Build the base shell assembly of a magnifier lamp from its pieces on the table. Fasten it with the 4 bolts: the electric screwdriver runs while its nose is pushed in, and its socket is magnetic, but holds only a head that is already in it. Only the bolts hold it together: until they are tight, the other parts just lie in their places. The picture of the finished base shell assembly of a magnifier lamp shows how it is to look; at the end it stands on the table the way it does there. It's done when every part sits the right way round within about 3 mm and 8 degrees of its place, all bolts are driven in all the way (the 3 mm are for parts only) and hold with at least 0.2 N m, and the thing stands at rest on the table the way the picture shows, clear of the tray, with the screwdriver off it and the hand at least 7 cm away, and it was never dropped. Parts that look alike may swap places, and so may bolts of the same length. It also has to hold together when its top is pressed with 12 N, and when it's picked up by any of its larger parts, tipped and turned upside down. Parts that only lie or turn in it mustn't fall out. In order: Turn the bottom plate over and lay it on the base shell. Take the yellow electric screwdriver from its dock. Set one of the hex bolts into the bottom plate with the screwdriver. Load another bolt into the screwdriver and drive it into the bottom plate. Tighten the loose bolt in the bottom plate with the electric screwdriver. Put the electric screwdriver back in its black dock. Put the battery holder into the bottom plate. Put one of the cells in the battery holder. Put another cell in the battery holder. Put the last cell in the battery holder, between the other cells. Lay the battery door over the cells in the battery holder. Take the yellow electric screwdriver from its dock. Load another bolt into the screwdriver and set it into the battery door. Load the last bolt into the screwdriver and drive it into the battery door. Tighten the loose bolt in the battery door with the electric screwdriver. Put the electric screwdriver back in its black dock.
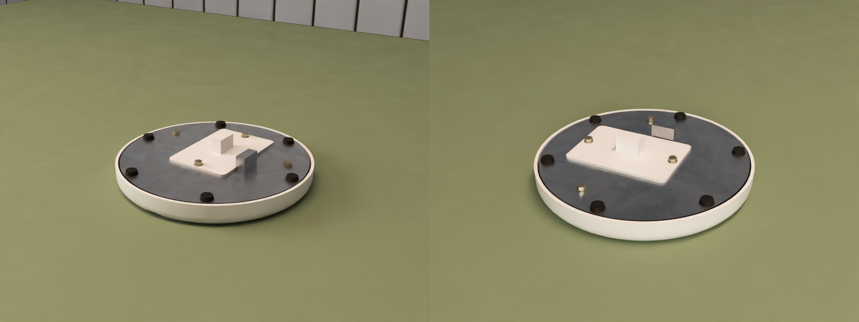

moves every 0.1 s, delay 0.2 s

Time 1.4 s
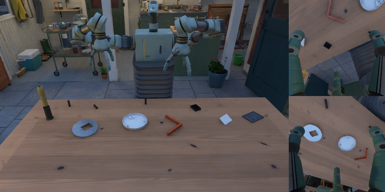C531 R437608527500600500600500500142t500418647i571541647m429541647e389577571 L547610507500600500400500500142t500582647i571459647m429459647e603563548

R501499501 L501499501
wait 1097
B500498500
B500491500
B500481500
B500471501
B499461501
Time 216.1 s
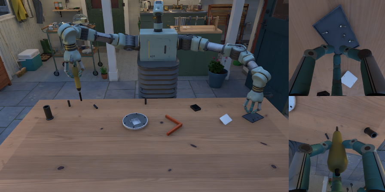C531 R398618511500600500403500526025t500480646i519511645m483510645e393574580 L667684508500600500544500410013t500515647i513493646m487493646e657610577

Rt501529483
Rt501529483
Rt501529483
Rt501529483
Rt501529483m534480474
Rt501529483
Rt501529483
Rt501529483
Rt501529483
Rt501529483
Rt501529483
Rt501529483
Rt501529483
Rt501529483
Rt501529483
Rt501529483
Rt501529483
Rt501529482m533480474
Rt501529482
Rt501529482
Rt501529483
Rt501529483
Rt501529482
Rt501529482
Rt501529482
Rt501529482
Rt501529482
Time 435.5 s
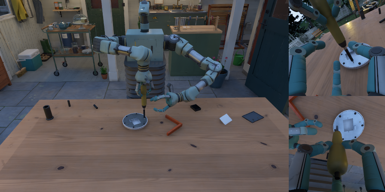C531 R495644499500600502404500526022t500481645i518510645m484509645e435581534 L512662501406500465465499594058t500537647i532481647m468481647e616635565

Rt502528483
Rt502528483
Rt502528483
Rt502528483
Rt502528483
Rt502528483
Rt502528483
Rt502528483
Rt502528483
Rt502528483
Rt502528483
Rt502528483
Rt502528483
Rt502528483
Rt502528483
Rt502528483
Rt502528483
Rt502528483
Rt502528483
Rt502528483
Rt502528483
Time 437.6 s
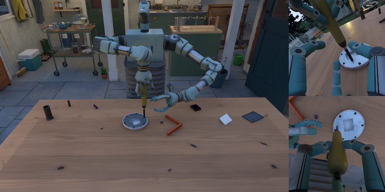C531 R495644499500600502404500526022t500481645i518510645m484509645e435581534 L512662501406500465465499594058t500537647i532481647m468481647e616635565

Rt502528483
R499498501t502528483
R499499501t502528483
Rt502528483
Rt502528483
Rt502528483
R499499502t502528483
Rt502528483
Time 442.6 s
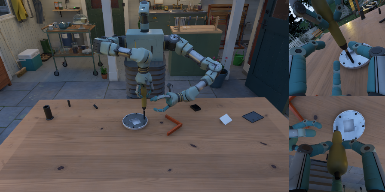C531 R496647499500600502404500526022t500481645i518510645m484509645e435583534 L512662501406500465465499594058t500537647i532481647m468481647e616635565

R499501502t502528483
Rt502528483
R499502502t502527484
R498503501t502527484
R498504501t502528483
R498504501t502528483m526485483
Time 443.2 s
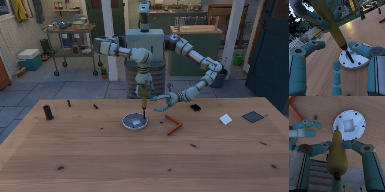C531 R496647499500600501404500526022t500481645i518510644m484509645e435583534 L512662501406500465465499594058t500537647i532481647m468481647e616635565

Rt502528483
R499503501t502527483
Rt502527483
Rt502528483
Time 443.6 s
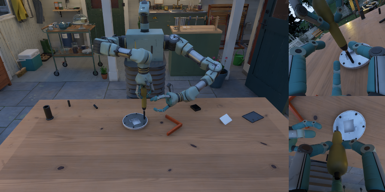C531 R496648499500600501404500526022t500482645i518510644m484509645e435584534 L512662501406500465465499594058t500537647i532481647m468481647e616635565

Rt502527483
Rt502527483
Rt502527483
Rt502527483
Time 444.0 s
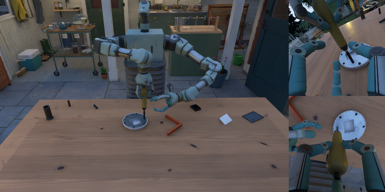C531 R496648499500600501404500526022t500482645i518510644m484509645e435584534 L512662501406500465465499594058t500537647i532481647m468481647e616635565

Rt502527483
Rt502527483
Rt502527483
Rt502527483
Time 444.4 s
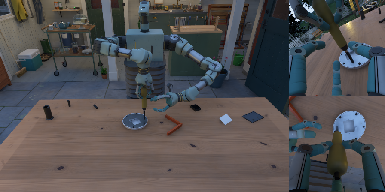C531 R496648499500600501404500526022t500482645i518510644m484509645e435584534 L512662501406500465465499594058t500537647i532481647m468481647e616635565

Rt502527483
Rt502527483
Rt502527483
Rt502527483
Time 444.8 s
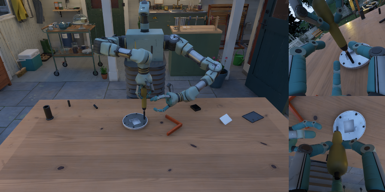C531 R496648499500600501404500526022t500482645i518510644m484509645e435584534 L512662501406500465465499594058t500537647i532481647m468481647e616635565

Rt502527483
Rt502527483
Rt502527483
Rt502527483
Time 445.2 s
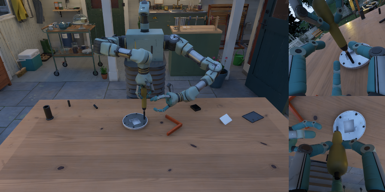C531 R496648499500600501404500526022t500482645i518510644m484509645e435584533 L512662501406500465465499594058t500537647i532481647m468481647e616635565

Rt502527483
Rt502527483
Rt502527483
Rt502527483
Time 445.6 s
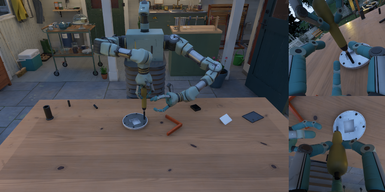C531 R496648499500600501404500526022t500482645i518510644m484509645e435584533 L512662501406500465465499594058t500537647i532481647m468481647e616635565

Rt502527483
Rt502527483
Rt502527483
Rt502527483
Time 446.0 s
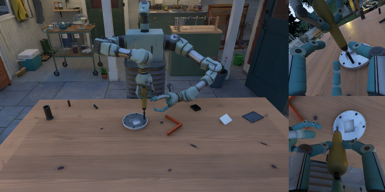C531 R496648499500600501404500526022t500482645i518510644m484509645e435584533 L512662501406500465465499594058t500537647i532481647m468481647e616635565

Rt502527483
Rt502527483
Rt502527483
Rt502527483
Rt502527483
Rt502527483
Rt502527483
Rt502527483
Rt502527483
Rt502527483
Rt502527483
Rt502527483
Rt502527483
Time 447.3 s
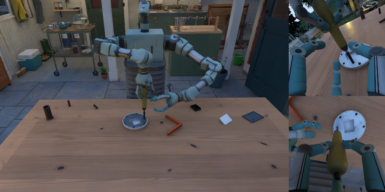C531 R496648499500600501404500526022t500482645i518510644m484509645e435584533 L512662501406500465465499594058t500537647i532481647m468481647e616635565

Rt502527483
Rt502527483
Rt502527483
Rt502527483 L498498501
Rt502527483 L494498500
Rt502527483 L489498498
Rt502527483 L482499495
Rt502527483 L478500493
Rt502527483 L475500493e481503484
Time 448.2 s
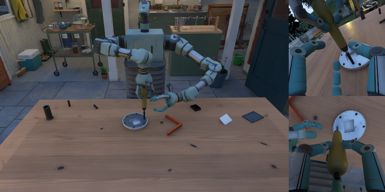C531 R496648499500600501404500526022t500482645i518510644m484509645e435584533 L511662501406500465465500594058t500537647i532481647m468481647e615636564

Rt502527483 L476499493
Rt502527483 L478499494
Rt502527483 L482499495
Rt502527483 L485499497
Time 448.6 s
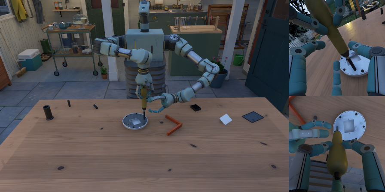C531 R496648499500600501404500526022t500482645i518510644m484509645e435584533 L503662499406500466466499594058t500537647i532481647m468481647e610637560

Rt502527483 L490499498
Rt502527483 L494499499
Rt502527483
Rt502527483
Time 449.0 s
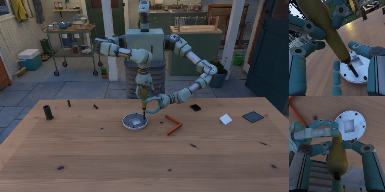C531 R496648499500600501404500526022t500482645i518510644m484509645e435584533 L498662497406500466466499594058t500537647i532481647m468481647e606638557

Rt502527483 L499498501t500494500i496502500m505503500
Rt502527483
Rt502527483 Lt500494500i496502500
Rt502527483 Lt500494500i496503500m505503500
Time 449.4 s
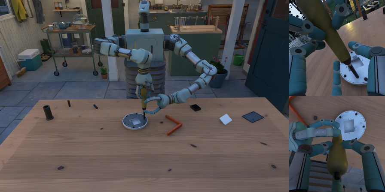C531 R496648499500600501404500526022t500482645i518510644m484509645e435584533 L498662496406500465465499594056t500536647i532482647m469482647e606638557

Rt502527483 Lt500499500i496503500m505503500
Rt502527483m525485483 Li496502500m505503500
Rt502527484i469476473 Li496502500m505503500
Rt502527484 Li496502500m505503500
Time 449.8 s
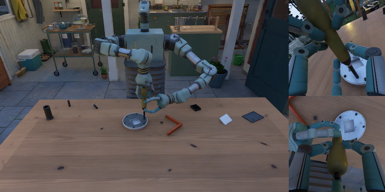C531 R496648499500600501404500526022t500481645i518510644m484509645e435584533 L498662497406500466466499594044t500530647i527485646m475485647e606638557

Rt502527483 Li496502500m505503499
R498502502t502527483 Li496502500m502502499
Rt502527483 Li496502500m500501499
Rt502527484 Li496503500
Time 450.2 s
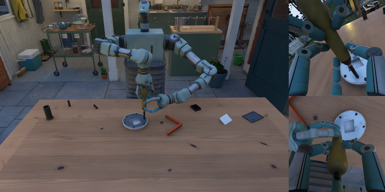C531 R496648499500600501404500526022t500481645i518510644m484509645e435584533 L498662496406500465465499594037t500531647i522487647m480488647e606638557

Rt502527484 Li496503500
Rt502527484 Lt500497499i499501499m502501499
Rt502527484 Lt500484494i484509491m517510491
Rt502527484 Lt500472488i472517480m530518481
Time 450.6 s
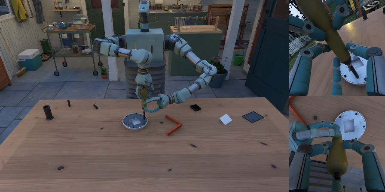C531 R496648499500600501404500526022t500481645i518510644m484509645e435584533 L498662496406500465465499594035t500532647i519489647m480488646e606638557

Rt502527484 Lt500467482i466521472m534521473
Rt502527483 Lt500467483i475520478m525520479
Rt503527483i468478474 Lt500465482i480521482m519521483
Rt503527483 Lt500466482i481521482m518521483
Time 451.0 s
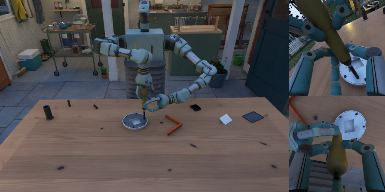C531 R496648499500600501403500526022t500481645i518509644m485509645e435584533 L497662496406500465465499594019t500529646i506490642m494490641e605638557

Rt503527484 Lt500467483i482522482m518522483
Rt503527484i467478473 Lm517522482
Rt503527483m524484483 Li482523482
Rt503527483 Lt500467482i483523482m517523482
